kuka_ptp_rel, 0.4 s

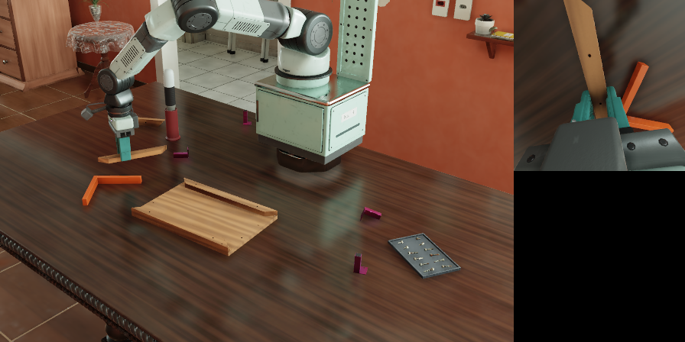R joints 8 67 -43 94 62 45 124, 416 -341 61, 0 -1 -100, 41 91 -1, 23. Camera 1365 983 815, -67 -58 -46, -65 76 0

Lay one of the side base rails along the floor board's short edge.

PTP_REL {A1 -8.20, A2 -2.85, A3 2.40, A4 3.89, A5 -1.07, A6 -2.86, A7 -2.99}
GRIP(0.2)
